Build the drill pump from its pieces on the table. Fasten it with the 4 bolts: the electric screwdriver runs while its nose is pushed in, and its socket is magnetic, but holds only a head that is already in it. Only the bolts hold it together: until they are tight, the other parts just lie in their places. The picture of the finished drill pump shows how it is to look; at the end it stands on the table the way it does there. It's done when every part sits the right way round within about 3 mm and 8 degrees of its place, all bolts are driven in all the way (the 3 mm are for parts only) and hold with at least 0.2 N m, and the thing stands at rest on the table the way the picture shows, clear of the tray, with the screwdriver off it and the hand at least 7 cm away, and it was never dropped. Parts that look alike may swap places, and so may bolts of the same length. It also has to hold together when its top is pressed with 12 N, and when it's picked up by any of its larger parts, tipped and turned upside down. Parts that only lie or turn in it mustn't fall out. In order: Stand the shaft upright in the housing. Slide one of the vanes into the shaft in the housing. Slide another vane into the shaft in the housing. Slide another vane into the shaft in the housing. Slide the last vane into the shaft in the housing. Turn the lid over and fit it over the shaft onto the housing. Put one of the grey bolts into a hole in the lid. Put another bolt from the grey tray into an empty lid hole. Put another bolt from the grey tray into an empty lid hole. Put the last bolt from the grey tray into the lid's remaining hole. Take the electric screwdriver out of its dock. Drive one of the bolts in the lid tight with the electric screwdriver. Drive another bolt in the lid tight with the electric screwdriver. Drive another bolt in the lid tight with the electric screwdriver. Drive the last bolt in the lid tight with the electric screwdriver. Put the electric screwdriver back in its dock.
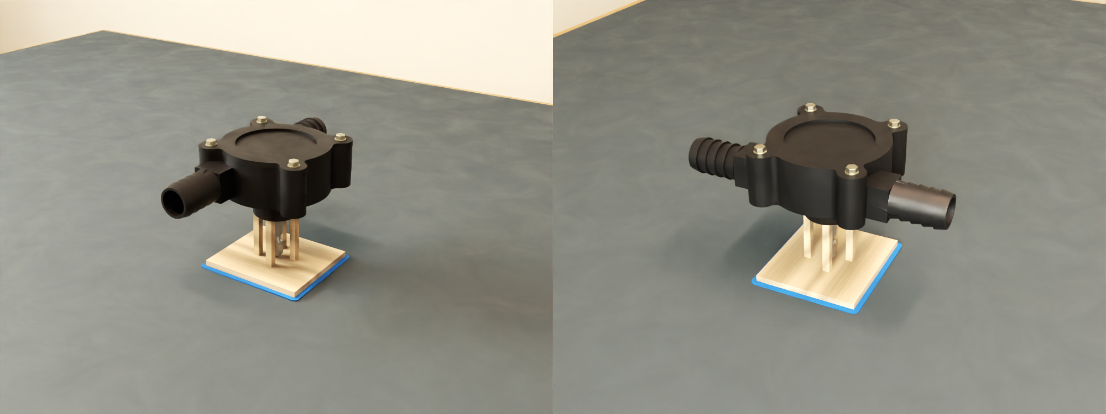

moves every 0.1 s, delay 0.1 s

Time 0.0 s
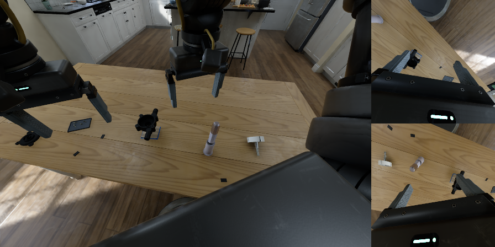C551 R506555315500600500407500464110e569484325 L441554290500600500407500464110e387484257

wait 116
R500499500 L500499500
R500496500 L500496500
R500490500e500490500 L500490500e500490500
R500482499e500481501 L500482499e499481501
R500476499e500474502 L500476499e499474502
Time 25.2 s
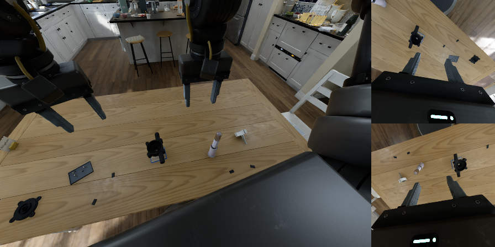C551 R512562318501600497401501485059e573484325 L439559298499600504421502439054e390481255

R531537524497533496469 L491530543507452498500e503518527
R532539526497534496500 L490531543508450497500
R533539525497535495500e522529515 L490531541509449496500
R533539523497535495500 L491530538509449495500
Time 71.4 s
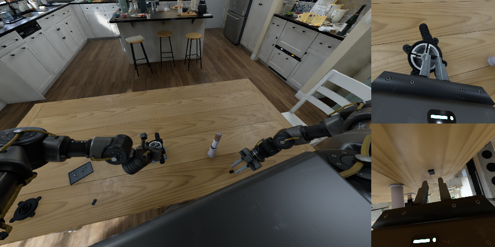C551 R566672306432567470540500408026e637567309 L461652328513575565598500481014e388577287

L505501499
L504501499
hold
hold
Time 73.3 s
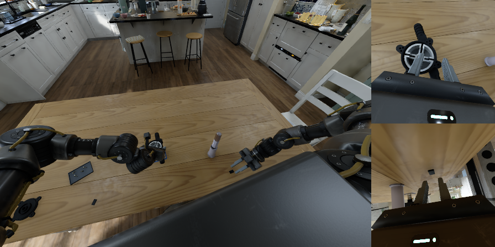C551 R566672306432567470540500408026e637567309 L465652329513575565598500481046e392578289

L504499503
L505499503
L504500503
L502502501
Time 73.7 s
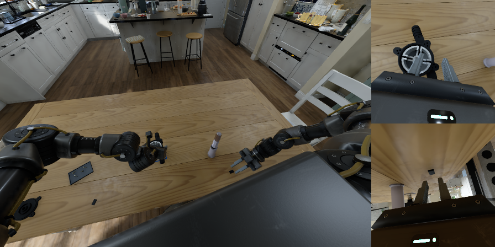C551 R566672306432567470540500408026e637567309 L466651330513575565598500481046e394578291

L500504500
L499504500
L499504500
L500504500
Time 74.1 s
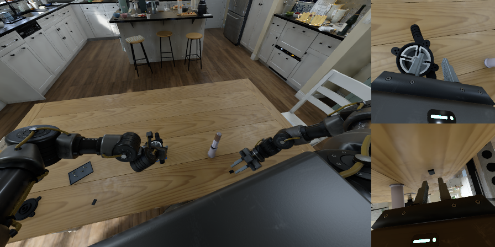C551 R566672306432567470540500408026e637567309 L467653331513575565598500481046e394579290

L501504499
L501502499
L502500499
L503499500
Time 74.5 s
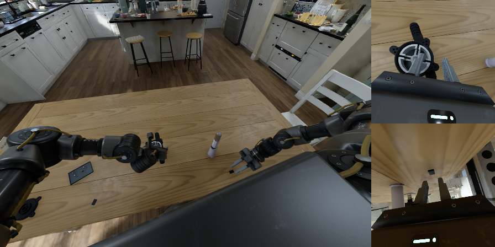C551 R566672306432567470540500408026e637567309 L467654331513575565598500481046e394579290

L503500499
L503500499
L503500499
hold
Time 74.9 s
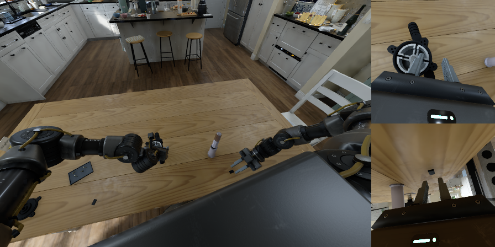C551 R566672306432567470540500408026e637567309 L468654330513575565598500481046e395580291

hold
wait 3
L500499500
L498499501
L497499501
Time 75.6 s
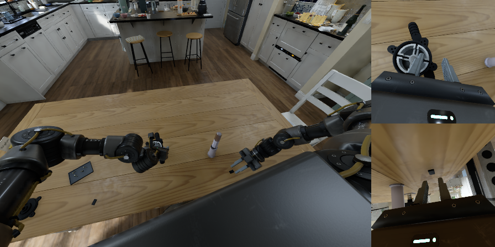C551 R566672306432567470540500408026e637567309 L468654330513575565598500481046e396580291

L497499500
L497495498
L498489496e501492504
L495484491
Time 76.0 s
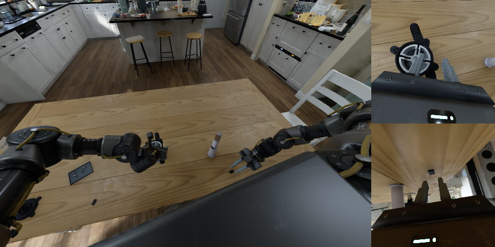C551 R566672306432567470540500408026e637567309 L467653330513575565598500481046e394579290

L491483485
L491488487500500501500
hold
hold
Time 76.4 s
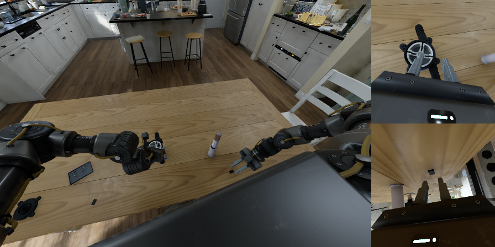C551 R566672306432567470540500408026e637567309 L464647326513575565598500480046e393575291

hold
hold
L500500499
hold
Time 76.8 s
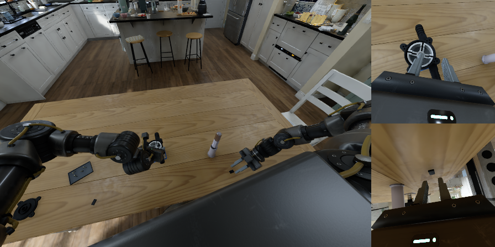C551 R566672306432567470540500408026e637567309 L464647325513575565598500480046e394574292

hold
hold
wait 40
L500500500500500500480
L498499499499499498500
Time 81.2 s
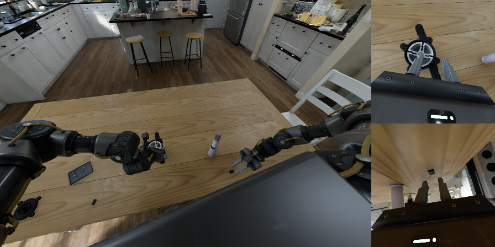C551 R566672306432567470540500408026e637567309 L464647325513575565598500481046e394574292

L495499497497499494500
L490498492493497488500
L484497487488494482500
L477495483483491475500
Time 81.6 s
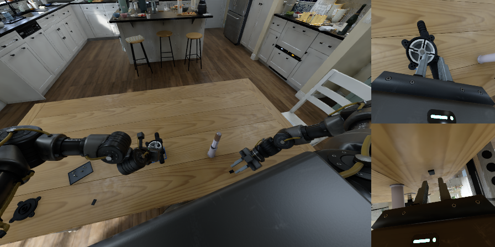C551 R566672306432567470540500408026e637567309 L461646323519577561598488484026e387575287

L471493479478488470500
L467492477473485468500
L467493475470484469500e455488448
L466495475469482472500
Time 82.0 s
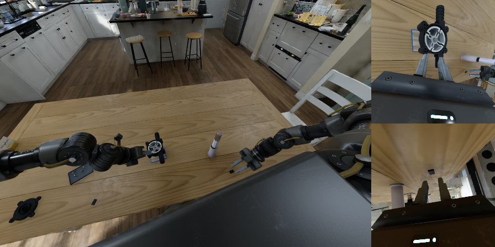C551 R566672306432567470540500408026e637567309 L450644315542581541586450512026e366574268

L467496475468480476500
L466497475468478479500
L466500474469477483500
L466502474470475486500
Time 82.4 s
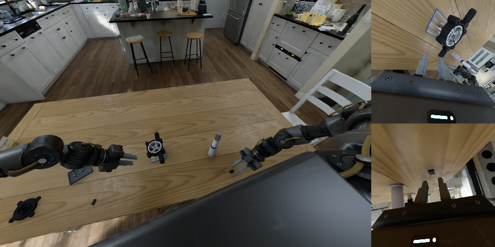C551 R566672306432567470540500408026e637567309 L435642303561577520552443563026e352570246

L466504475472473489500e487494467
L467506475474471492500
L467508475477469494500
L467510474480466496500
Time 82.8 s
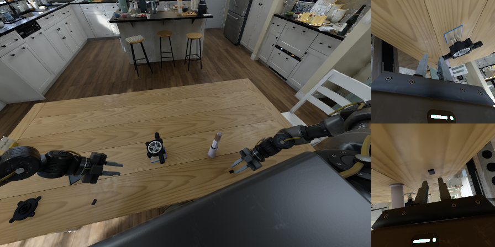C551 R566672306432567470540500408026e637567309 L423644294564575517518464592026e348568236

L467512475483463497500
L467514475486460497500
L467515475489458497500
L467517475493456496500
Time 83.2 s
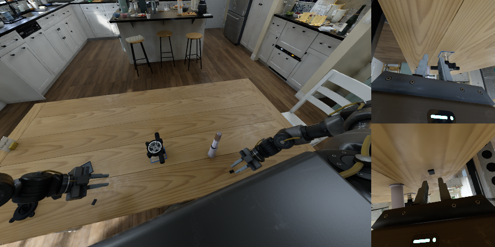C551 R566672306432567470540500408026e637567309 L410649284555577532466486593026e345568216

L467518475497455496500
L467519475500454494500
L468519476504455493500
L471519479506460493500
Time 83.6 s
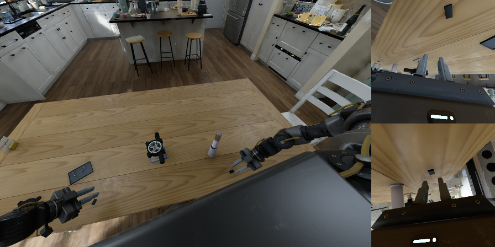C551 R566672306432567470540500408026e637567309 L397657274532576557416495554026e346566195

L475517482507467494500
L481519487507475495500e504518500
L489524492506485497500
L495524497503493499500
